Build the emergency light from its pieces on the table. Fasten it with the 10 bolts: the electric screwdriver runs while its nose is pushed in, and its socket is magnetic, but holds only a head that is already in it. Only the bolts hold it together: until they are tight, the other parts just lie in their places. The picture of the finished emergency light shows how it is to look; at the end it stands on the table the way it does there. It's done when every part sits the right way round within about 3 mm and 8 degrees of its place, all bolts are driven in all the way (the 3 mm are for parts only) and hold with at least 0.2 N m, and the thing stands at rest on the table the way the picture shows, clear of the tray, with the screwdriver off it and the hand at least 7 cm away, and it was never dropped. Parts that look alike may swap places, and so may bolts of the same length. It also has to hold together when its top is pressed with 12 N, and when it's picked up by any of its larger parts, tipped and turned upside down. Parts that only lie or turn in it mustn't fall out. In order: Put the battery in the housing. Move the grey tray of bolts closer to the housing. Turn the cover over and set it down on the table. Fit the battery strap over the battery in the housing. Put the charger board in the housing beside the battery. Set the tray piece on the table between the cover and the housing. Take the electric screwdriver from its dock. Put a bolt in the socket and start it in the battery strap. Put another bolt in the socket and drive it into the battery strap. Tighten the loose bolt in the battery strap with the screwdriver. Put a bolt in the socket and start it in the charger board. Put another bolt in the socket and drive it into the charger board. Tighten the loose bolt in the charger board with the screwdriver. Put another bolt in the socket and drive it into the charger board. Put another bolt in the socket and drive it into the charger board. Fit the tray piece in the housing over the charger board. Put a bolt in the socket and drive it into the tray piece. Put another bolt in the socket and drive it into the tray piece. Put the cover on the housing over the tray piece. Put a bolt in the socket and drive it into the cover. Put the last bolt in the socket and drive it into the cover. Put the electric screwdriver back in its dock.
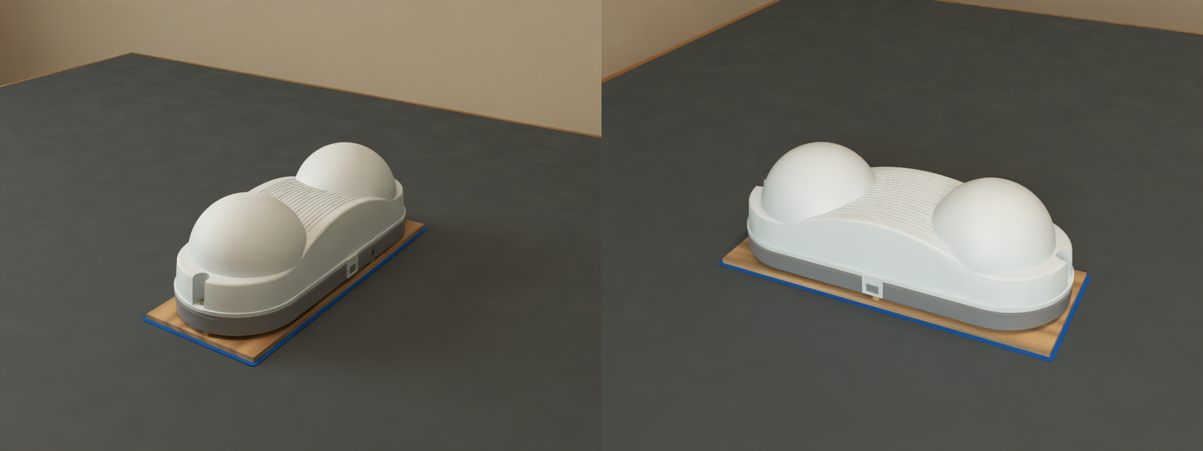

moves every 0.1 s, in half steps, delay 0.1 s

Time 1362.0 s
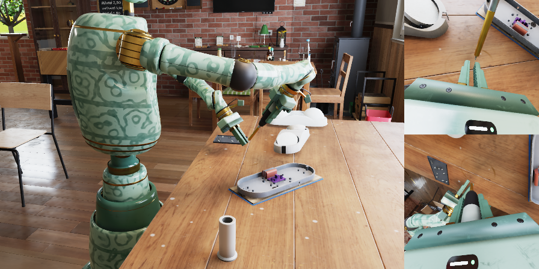C518 R559587566456585530520542411030e529535504 L542616579554576463446498416010e477559660

R489492437494480478500 L487484517501494504500
R486496432492478475500 L488486528500486508500
R485496429491478474500 L494492536500478515500
R482496431491476474500 L499502541499474518500e504488509
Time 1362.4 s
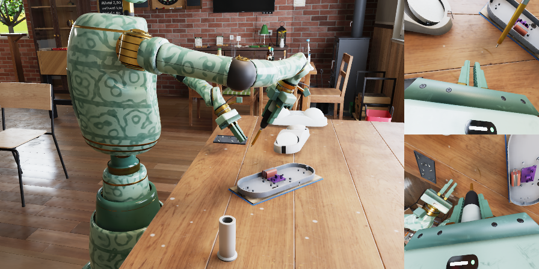C518 R557585553467592520538533413030e526533491 L540613582554577466450496413010e476558664

R483496429491476474500 L504504545499470518500
R483496427491476474500 L502504546501470519500
R483496427491476474500 L500502546500470521500
R483498427491478474500 L500504546500470521520
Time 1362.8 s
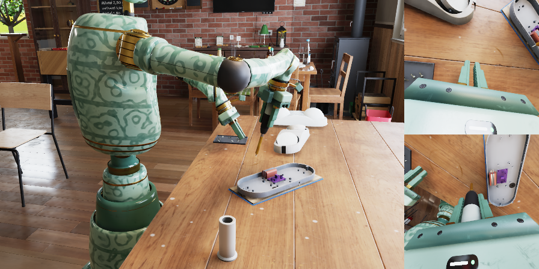C518 R553585536486599508560515421030e518531473 L541614593548585478473490404010e476555666

R485502434492480477500 L502504546500470521500
R488504445493482481500 L500504546500470521500
R491508464495488488500 L499504548499468518500
R497512482498494493500 L501504548499468518500
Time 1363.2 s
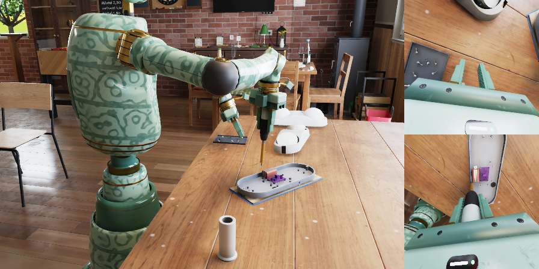C518 R551586524500600502571501429030e511530465 L541615602539591486494487401030e477554667

R500508494 L501504548500470521500
R498502499 L500506546500470521500
L498506543501470519500
L498504543501470519500
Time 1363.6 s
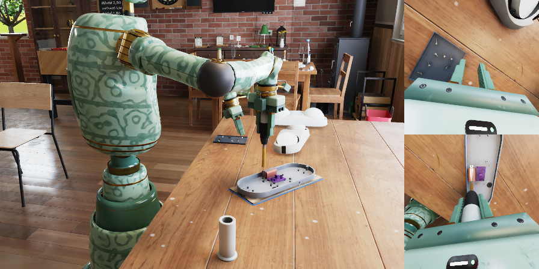C518 R551588522503600501573498431030e509531463 L541617612528596494519488403030e477552668

L500504544499470518500
R500498500 L500504544498470520500
L498504543500472521500
L499502541501472519500
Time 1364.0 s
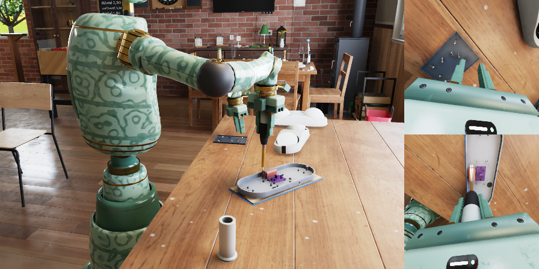C518 R551588522503600501573498431030e509531463 L541618623512599498545493411030e479549668

L499500533500476515500
L499500525499482510500
L498500514500490506500
hold
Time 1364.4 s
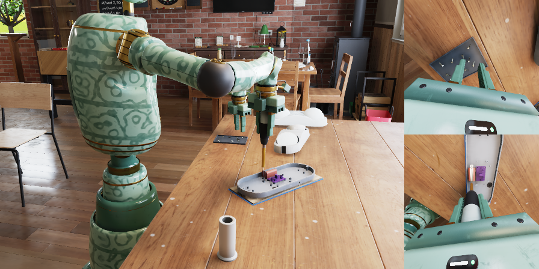C518 R551588522503600501573498431030e509531463 L541619630502600499559498419030e480548667

hold
hold
hold
hold
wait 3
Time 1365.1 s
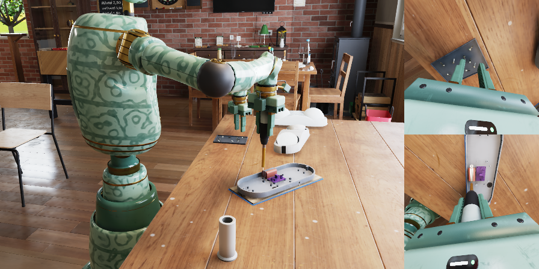C518 R551588522503600501573498431030e509531463 L541619630502600500559499419030e480548667

hold
hold
hold
hold
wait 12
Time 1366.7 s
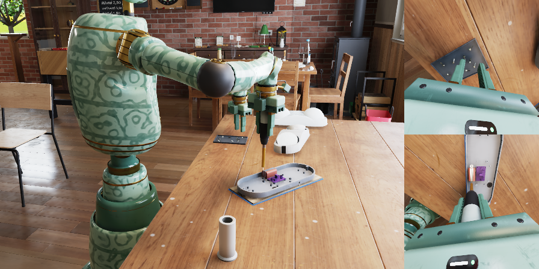C518 R551588522503600501573498431030e509531463 L541619630502600500559499419030e480548667

hold
hold
hold
hold
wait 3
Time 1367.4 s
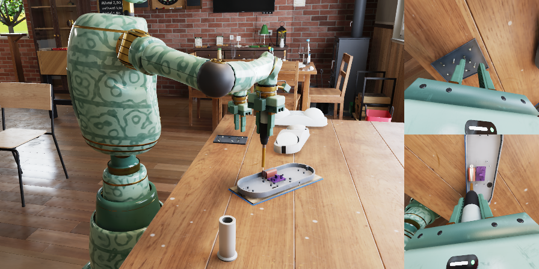C518 R551588522503600501573498431030e509531463 L541619630502600500559499419030e480548667

hold
hold
hold
hold
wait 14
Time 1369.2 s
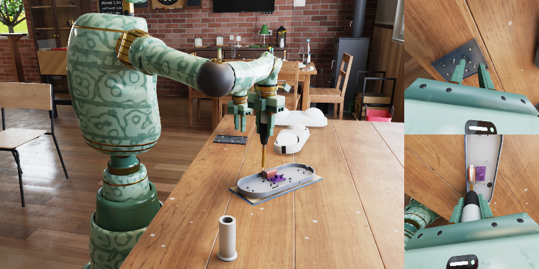C518 R551588522503600501573498431030e509531463 L541619630502600500559499419030e480548667

hold
hold
hold
hold
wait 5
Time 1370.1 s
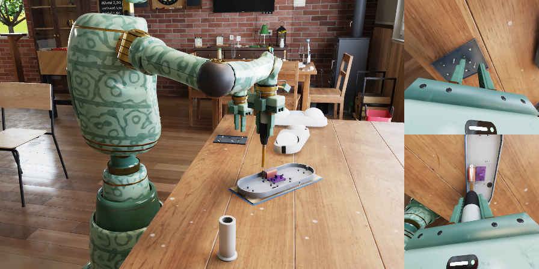C518 R551588522503600501573498431030e509531463 L541619630502600500559499419030e480548667

hold
hold
hold
hold
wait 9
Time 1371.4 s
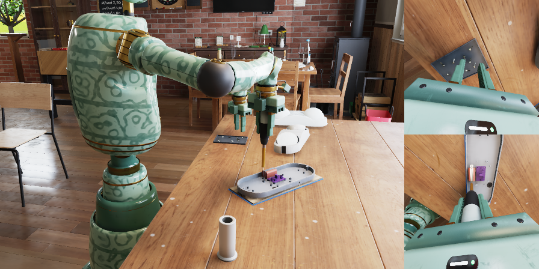C518 R551588522503600501573498431030e509531463 L541619630502600500559499419030e480548667

hold
hold
hold
hold
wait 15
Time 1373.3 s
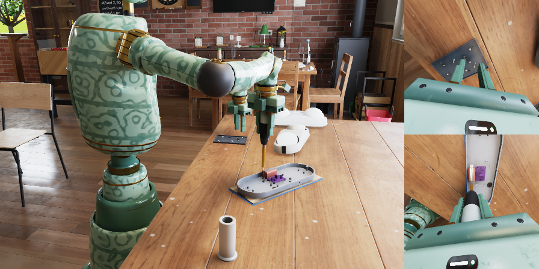C518 R551588522503600501573498431030e509531463 L541619630502600500559499419030e480548667

hold
hold
hold
hold
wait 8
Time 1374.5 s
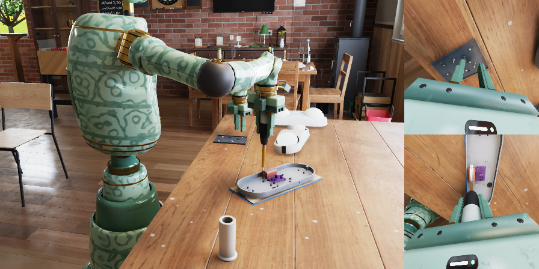C518 R551588522503600501573498431030e509531463 L541619630502600500559499419030e480548667

hold
hold
hold
hold
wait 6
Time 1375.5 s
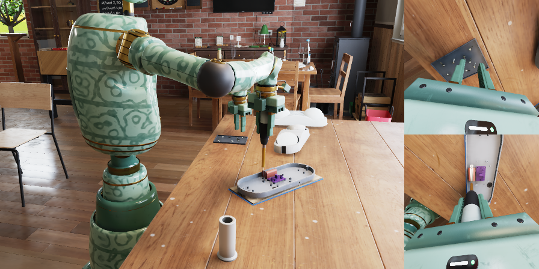C518 R551588522503600501573498431030e509531463 L541619630502600500559499419030e480548667

hold
hold
hold
hold
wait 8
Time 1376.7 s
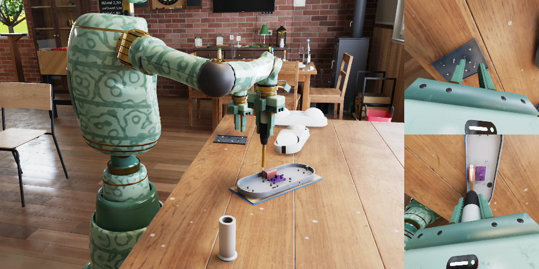C518 R551588522503600501573498431030e509531463 L541619630502600500559499419030e480548667

hold
hold
hold
hold
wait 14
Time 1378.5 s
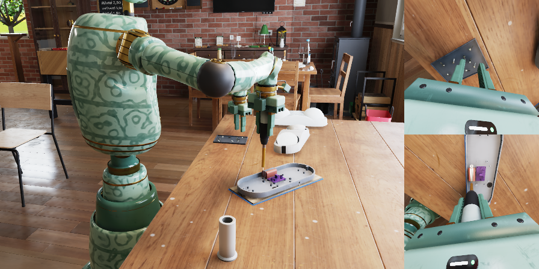C518 R551588522503600501573498431030e509531463 L541619630502600500559499419030e480548667

hold
hold
hold
hold
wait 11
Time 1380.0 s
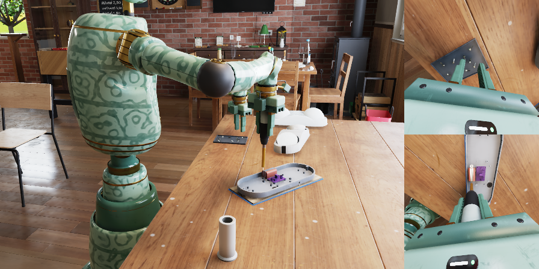C518 R551588522503600501573498431030e509531463 L541619630502600500559499419030e480548667

hold
hold
hold
hold
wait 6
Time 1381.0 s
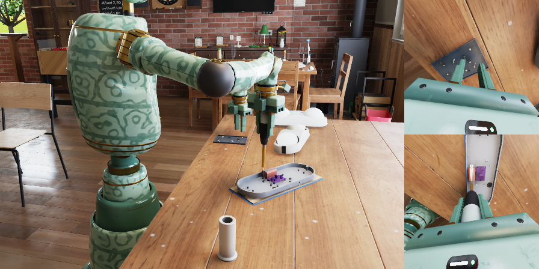C518 R551588522503600501573498431030e509531463 L541619630502600500559499419030e480548667

hold
hold
hold
hold
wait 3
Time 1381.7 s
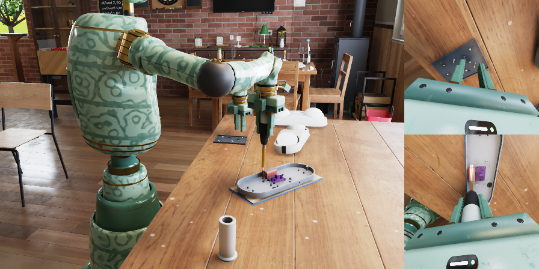C518 R551588522503600501573498431030e509531463 L541619630502600500559499419030e480548667

hold
hold
hold
hold
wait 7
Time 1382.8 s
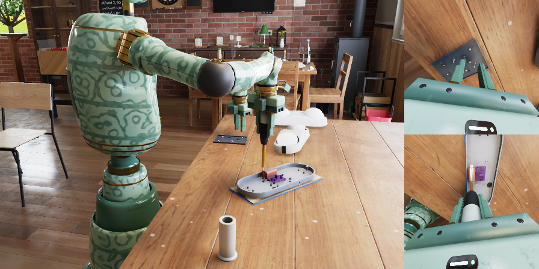C518 R551588522503600501573498431030e509531463 L541619630502600500559499419030e480548667

hold
hold
hold
hold
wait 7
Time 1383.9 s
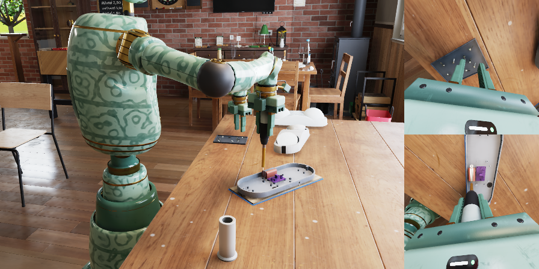C518 R551588522503600501573498431030e509531463 L541619630502600500559499419030e480548667

hold
hold
hold
hold
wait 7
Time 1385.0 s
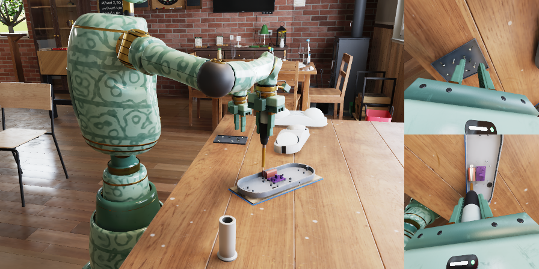C518 R551588522503600501573498431030e509531463 L541619630502600500559499419030e480548667

hold
R498500499 L499502502500500500478
R498506499 L499510502
R498512499 L499520502500498500500
R500518500 L499532502
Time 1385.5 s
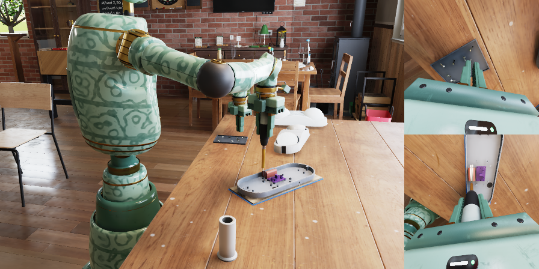C518 R551589522503600501572498431030e509531463 L541620630502600500559499420006e480549667

R502520501 L499536502500498500500
R500518500 L498532501
R498512499 L500524500
R498506499 L498518499
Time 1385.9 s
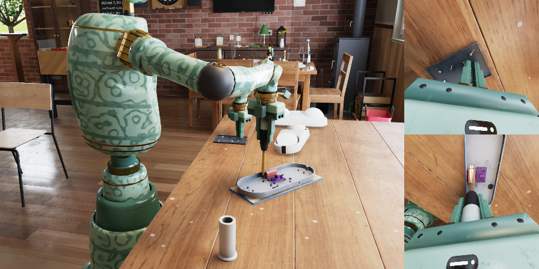C518 R551593522503600501572498431030e509533463 L541628630501600500560499420006e479552664

R498504499 L498512499
hold
R500500500 L500502500
R500500500
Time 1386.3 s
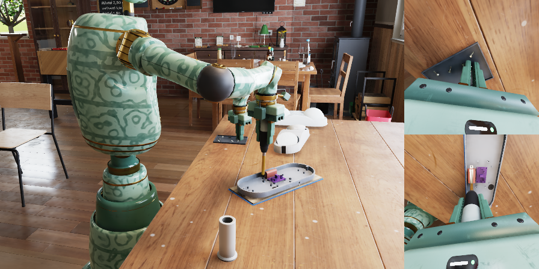C518 R551595522503600501573498431030e509534463 L541630630501600500560499420006e479554663

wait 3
R498498499
hold
R500500500
R499500502
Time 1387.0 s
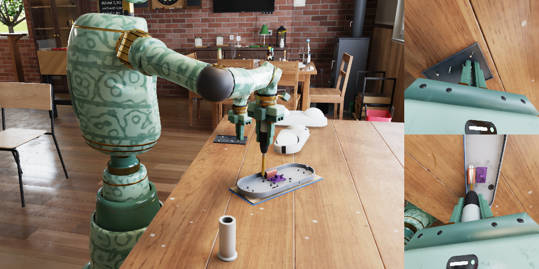C518 R551595521503600501573498431030e509534463 L541630630501600500560499420006e479554663

hold
hold
hold
hold
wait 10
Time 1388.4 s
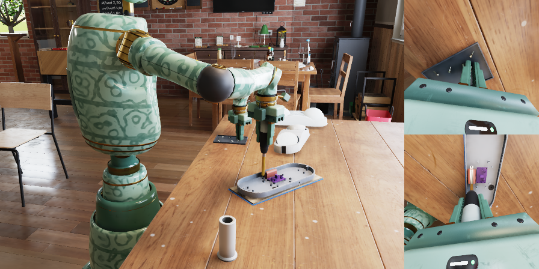C518 R551595522503600501573498431030e509534463 L541630630501600500560499420006e479554663

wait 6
R500500500
R500502500
R500502500
R500502500
hold
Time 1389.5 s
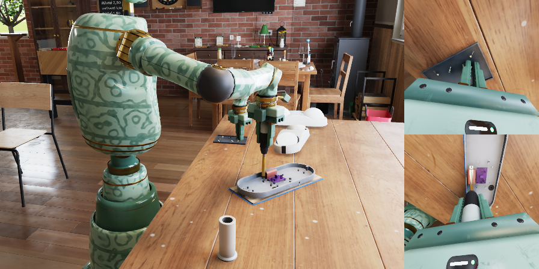C518 R551596522503600501573498431030e509534463 L541630630501600500560499420006e479554663

hold
hold
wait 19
R498498501
hold
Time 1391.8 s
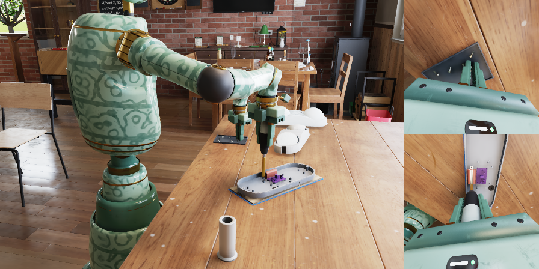C518 R551596522503600501573498431030e509535463 L541630630502600500560499420006e479554663

R500500500
hold
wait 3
R498500499
hold
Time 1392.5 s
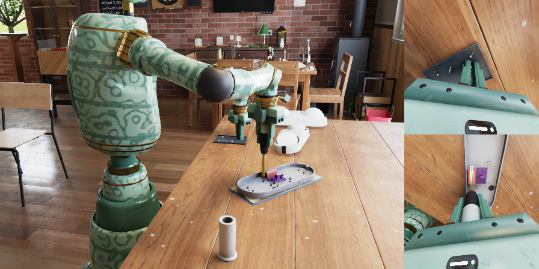C518 R551596522503600501573498431030e509535463 L541630630502600500560499420006e479554663

R496500499
hold
R499500498
R501500498
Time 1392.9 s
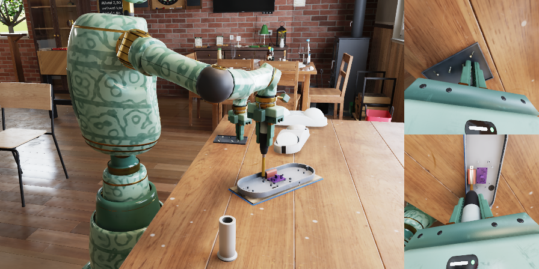C518 R551596522504600501573498431030e509534463 L541630630501600500560499420006e479554663

R502502499
hold
R500502500
hold
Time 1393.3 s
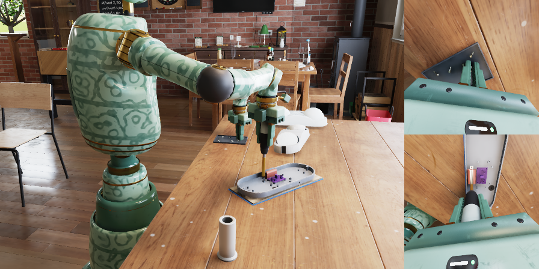C518 R551596522503600501572499431030e509535463 L541630630502600500560499420006e479554663

hold
hold
R500502500
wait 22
R500504500
R498506499 L500500500500500500494
R500508500
R500508500
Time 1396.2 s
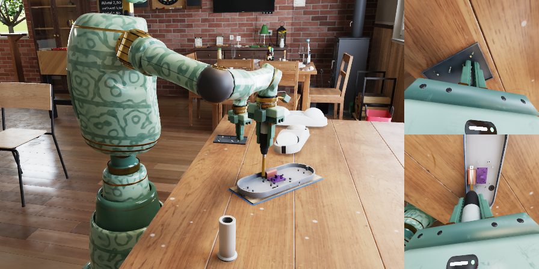C518 R551597522503600501573498431030e509535463 L541630630502600500560499420002e479554663

R500510500
R500510500
hold
R501508498
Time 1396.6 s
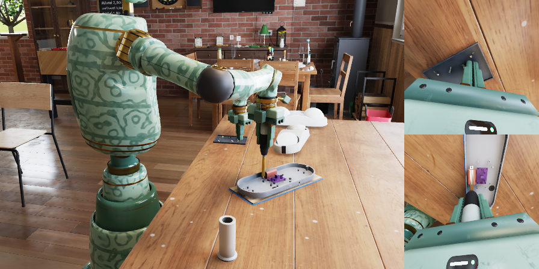C518 R551597522503600501572498431030e509535464 L541630630502600500560499420002e479554663

hold
hold
R498504499 L501490498
R498500499 L501480498
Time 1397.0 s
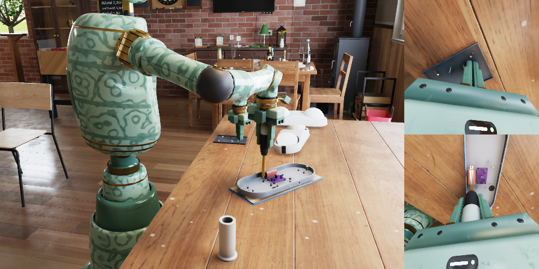C518 R551597522503600501572499431030e509535464 L541630630502600500560499420002e479554663

L498472499e505480512
L499470498
L499478498
hold
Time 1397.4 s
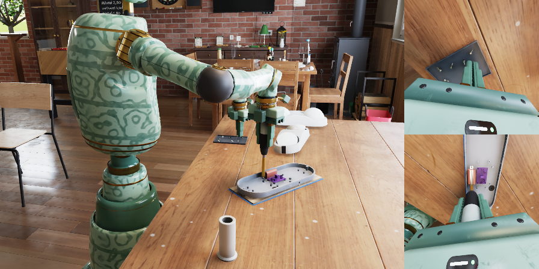C518 R551597522503600501572498431030e509535463 L541625630502600500560499420002e480551665

hold
hold
hold
hold
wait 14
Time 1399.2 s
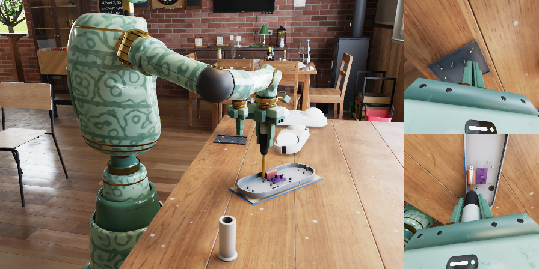C518 R551597522503600501572498431030e509535463 L541624630502600500560499420002e480550665

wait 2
R500500500
R500492500
R498484499
R498484499 L500498500
hold
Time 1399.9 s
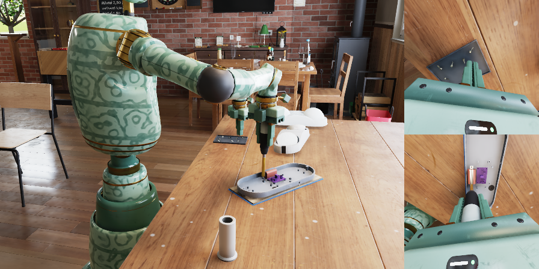C518 R551596522503600501573498431030e509534463 L541624630501600500560499420002e480550665

hold
hold
hold
hold
